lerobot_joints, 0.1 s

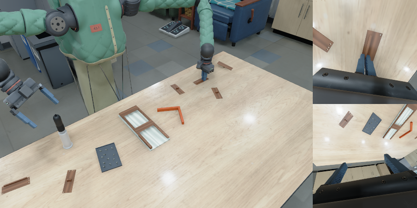R joints 9 103 -9 117 113 -48 -7, 662 -522 1118, 48 38 -79, -48 87 12, 110. L joints 65 80 -89 121 -107 72 -49, 565 467 777, 0 1 -100, -100 4 0, 5. Torso joints 654. Base. Camera 1422 -591 1693, -61 46 -65, 62 78 -2
{"right_j1.pos": 9.4, "right_j2.pos": 103.5, "right_j3.pos": -9.3, "right_j4.pos": 116.9, "right_j5.pos": 113.3, "right_j6.pos": -48.1, "right_j7.pos": -7.3, "right_grip.pos": 100, "left_j1.pos": 64.9, "left_j2.pos": 79.6, "left_j3.pos": -88.6, "left_j4.pos": 120.8, "left_j5.pos": -106.9, "left_j6.pos": 72.5, "left_j7.pos": -48.7, "left_grip.pos": 4, "t1.pos": 654.0, "forward.pos": 0.0, "left.pos": 0.0, "turn_left.pos": 0.0}

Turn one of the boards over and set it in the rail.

{"right_j1.pos": 13.4, "right_j2.pos": 101.0, "right_j3.pos": -13.6, "right_j4.pos": 118.1, "right_j5.pos": 110.5, "right_j6.pos": -41.1, "right_j7.pos": -11.0, "right_grip.pos": 100, "left_j1.pos": 64.9, "left_j2.pos": 79.6, "left_j3.pos": -88.6, "left_j4.pos": 120.7, "left_j5.pos": -106.9, "left_j6.pos": 72.5, "left_j7.pos": -48.7, "left_grip.pos": 0, "t1.pos": 654.0, "forward.pos": 0.0, "left.pos": 0.0, "turn_left.pos": 0.0}
